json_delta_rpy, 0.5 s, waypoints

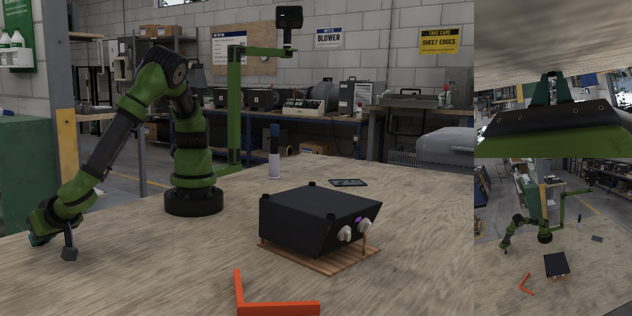R -76 -407 19, -80 0 -60, 0 -100 0, 17. Camera 821 -805 378, -62 76 -20, 77 64 0

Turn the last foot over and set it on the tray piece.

{"arm": {"position": {"x": 3.7, "y": 3.1, "z": 30.1}, "rotation": {"roll": 0.3, "pitch": -0.4, "yaw": 0.3}, "grip": 0.14}}
